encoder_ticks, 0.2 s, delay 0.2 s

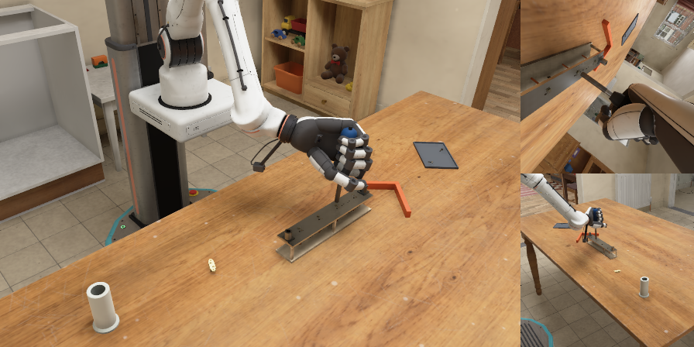R joints 16 30 112 -43 -60 -43, 799 -57 168, 97 -18 -18, 14 97 -17, 0, tips 49 92 145, 29 59 90, 8 56 91, -14 51 84, -32 49 80. Torso joints 448. Base. Camera 1228 -779 717, -60 58 -55, 69 73 1
2234,2393,3321,1559,1363,1561,0,49,92,145,29,59,90,8,56,91,-14,51,84,-32,49,80,448,0,0,2048

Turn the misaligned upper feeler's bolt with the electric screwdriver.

2183,2353,3384,1775,1454,1410,0,49,93,145,28,60,87,7,67,87,-16,62,81,-31,56,71,448,0,0,2048
